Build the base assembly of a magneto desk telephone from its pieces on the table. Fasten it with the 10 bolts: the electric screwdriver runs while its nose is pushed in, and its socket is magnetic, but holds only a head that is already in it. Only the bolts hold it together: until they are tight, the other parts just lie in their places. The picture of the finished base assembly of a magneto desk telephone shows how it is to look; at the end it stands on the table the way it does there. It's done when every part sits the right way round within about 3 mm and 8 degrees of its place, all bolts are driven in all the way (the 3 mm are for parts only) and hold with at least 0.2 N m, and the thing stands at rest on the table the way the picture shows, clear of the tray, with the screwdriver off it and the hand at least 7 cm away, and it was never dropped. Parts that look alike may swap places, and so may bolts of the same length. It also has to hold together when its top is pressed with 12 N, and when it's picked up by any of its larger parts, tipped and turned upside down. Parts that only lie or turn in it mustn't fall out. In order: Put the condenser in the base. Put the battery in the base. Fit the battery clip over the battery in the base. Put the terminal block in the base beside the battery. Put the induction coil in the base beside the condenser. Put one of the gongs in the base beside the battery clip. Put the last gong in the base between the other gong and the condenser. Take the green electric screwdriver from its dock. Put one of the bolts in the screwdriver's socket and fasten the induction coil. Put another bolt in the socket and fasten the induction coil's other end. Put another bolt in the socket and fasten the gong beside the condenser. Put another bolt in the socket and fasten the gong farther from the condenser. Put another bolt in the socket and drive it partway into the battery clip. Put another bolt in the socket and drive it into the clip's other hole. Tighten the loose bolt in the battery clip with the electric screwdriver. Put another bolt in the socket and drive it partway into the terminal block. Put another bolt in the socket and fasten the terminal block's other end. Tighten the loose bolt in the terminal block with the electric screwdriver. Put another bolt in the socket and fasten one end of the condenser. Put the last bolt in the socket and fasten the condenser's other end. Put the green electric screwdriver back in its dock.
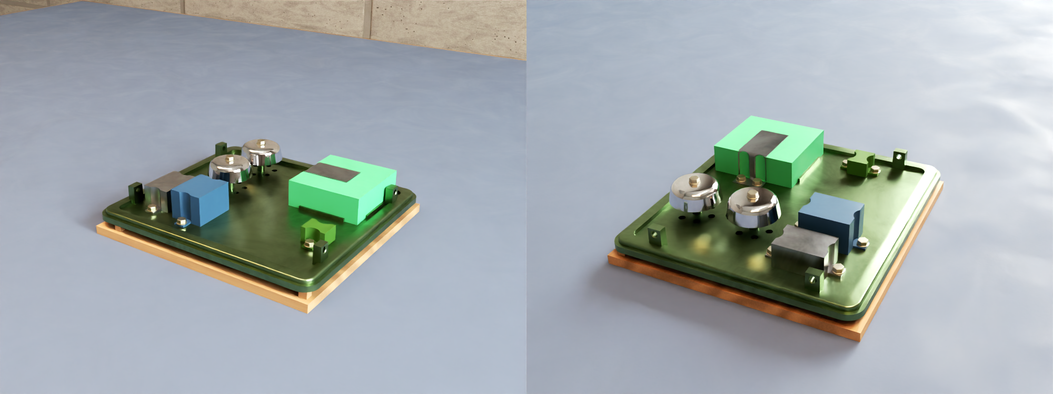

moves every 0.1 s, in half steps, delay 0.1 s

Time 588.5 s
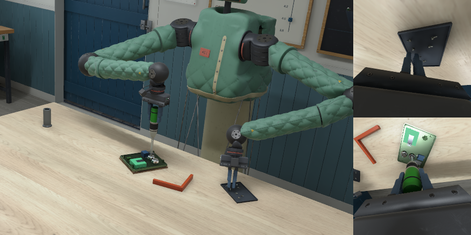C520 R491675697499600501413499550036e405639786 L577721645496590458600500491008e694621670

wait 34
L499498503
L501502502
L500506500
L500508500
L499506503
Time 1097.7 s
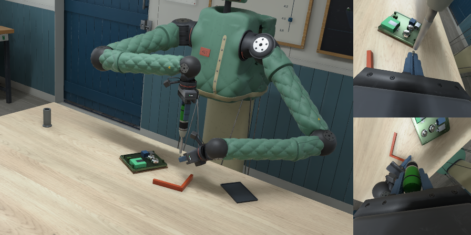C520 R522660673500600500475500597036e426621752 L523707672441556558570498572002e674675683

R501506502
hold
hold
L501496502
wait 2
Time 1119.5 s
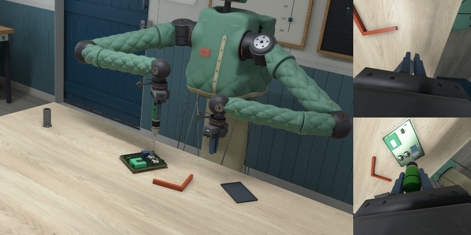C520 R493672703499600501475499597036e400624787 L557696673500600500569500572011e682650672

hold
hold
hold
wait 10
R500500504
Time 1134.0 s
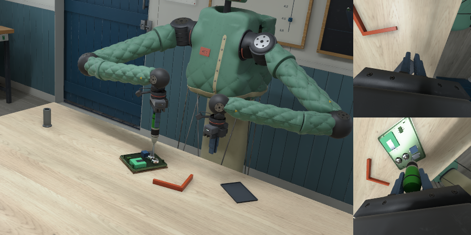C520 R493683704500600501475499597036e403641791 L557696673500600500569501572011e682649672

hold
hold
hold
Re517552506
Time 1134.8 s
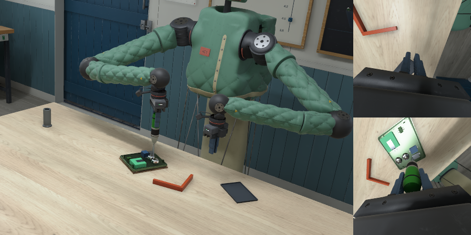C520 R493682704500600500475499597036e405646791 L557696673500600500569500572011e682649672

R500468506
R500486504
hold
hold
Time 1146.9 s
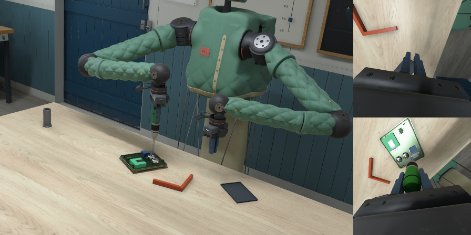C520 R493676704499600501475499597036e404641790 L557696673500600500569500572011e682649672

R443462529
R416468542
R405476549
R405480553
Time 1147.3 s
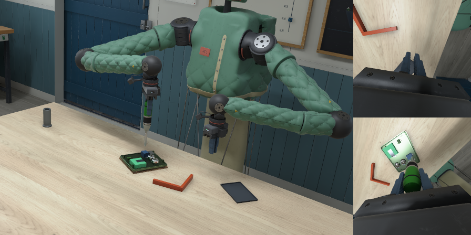C520 R481670710500600500475500597036e398637799 L556696673500600500569501572011e682649672

R409478558e463474595
R408476556
R401476553
R398482552
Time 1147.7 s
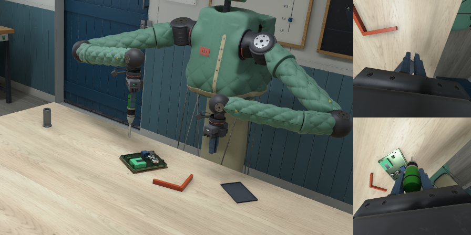C520 R461667721500600500475500597036e390631820 L557696673500600500569501572011e682649672

R392480552
R390478555
R399478555
R401480559e492470594
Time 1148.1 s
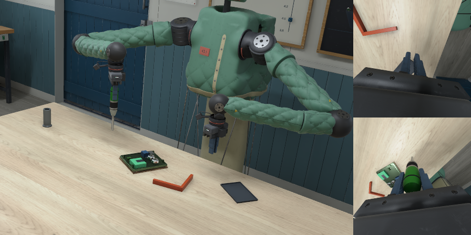C520 R440664731500600501475499597036e386626841 L556696673500600500569501572011e682649672

R405480560498500501500
R407478559
R412478555
R409478554
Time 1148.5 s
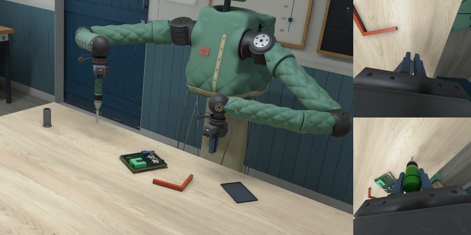C520 R420660743500600500475500597036e385620861 L556696673500600500569501572011e682649672

R404480551500500500500
R404482551
R402484550
R405482547
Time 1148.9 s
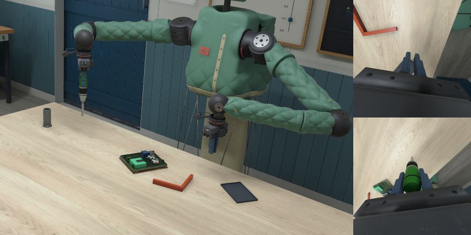C520 R400657754500600500475500597036e387615877 L556696673500600500569500572011e682649672

R406480546
R407480548
R408480550e506482532
R404478551
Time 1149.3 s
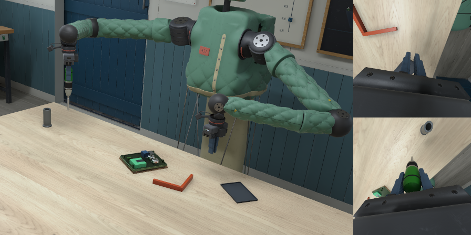C520 R380655764500600500475500597036e389611888 L556696673500600500569500572011e682649672

R408478550
R410486549
R410502549500500500500
R429532539
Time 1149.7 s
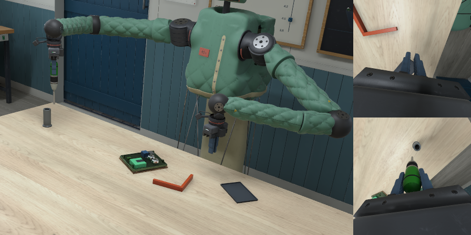C520 R360653774500600500475500597036e391608895 L556696673500600500569501572011e682650672

R461560522
R487582510
R499586503e497516488
R505582502
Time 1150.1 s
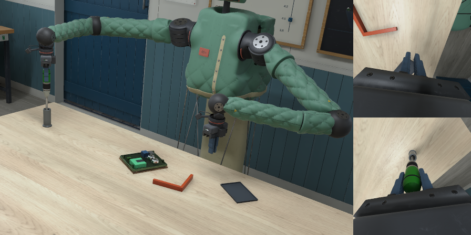C520 R352667778500600500475500597036e392610898 L556696673500600500569500572011e682650672

R508574503
R506558504
R503532501
R500512500
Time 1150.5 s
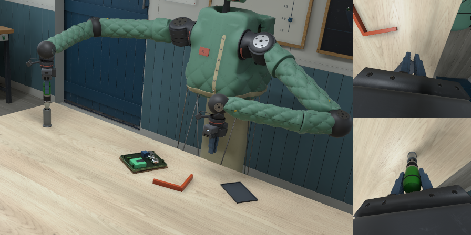C520 R352681779500600500475500597036e392612898 L556696673500600500569500572011e682649672

hold
hold
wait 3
R503496501
R503500501
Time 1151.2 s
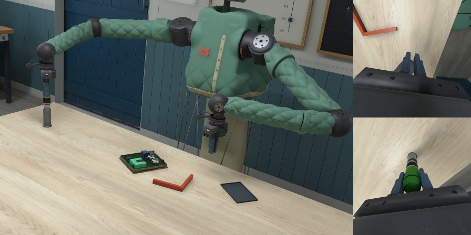C520 R352683779500600500475500597036e392612898 L556696673500600500569500572011e682649672

R502504499
R502504499
R500506500
R502492499
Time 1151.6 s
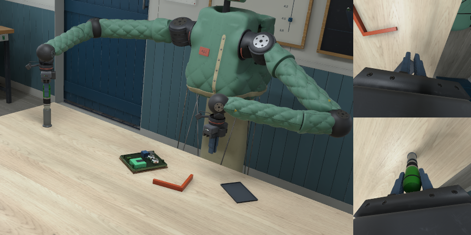C520 R352684779501600501475499597036e392613897 L556696673500600500569500572011e682649672

hold
hold
hold
hold
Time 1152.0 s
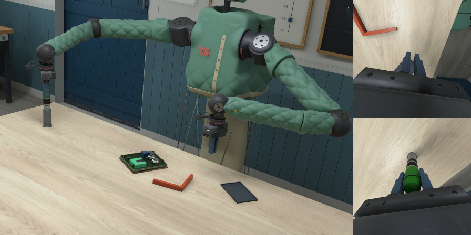C520 R352684779501600501475500597036e392613897 L556696673500600500569500572011e682649672

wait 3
R502496499498500501519
hold
hold
R502494499499500503500
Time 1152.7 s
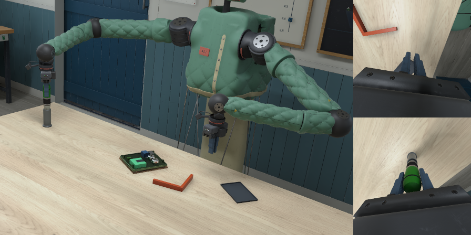C520 R352684779501600500475500597049e392613897 L556696673500600500569500572011e682649672

hold
R501486502
R501474502
R503450501
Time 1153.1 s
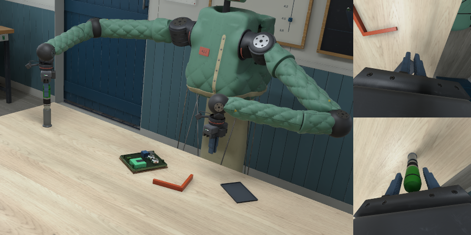C520 R351683779500600500475500597055e392613897 L556696673500600500569500572011e682649672

R504428500
R504420499
R502426495
R500442496
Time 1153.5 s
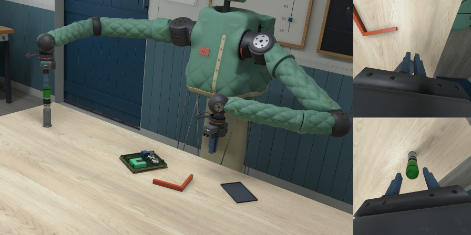C520 R352669778500600500475500597055e392610898 L556696673500600500569500572011e682649672

R500462500
R501478502
hold
hold
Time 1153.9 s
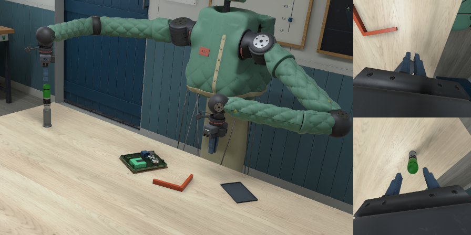C520 R351663778500600500475500597055e392609898 L556696673500600500569500572011e682649672

hold
hold
hold
hold
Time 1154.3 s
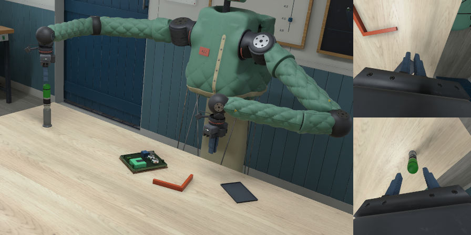C520 R351663778500600500475500597055e392609898 L556696673500600500569500572011e682649672

hold
hold
hold
hold
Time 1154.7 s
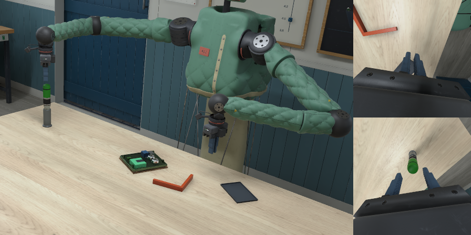C520 R351663778500600500475500597055e392609898 L556696673500600500569500572011e682649672

done
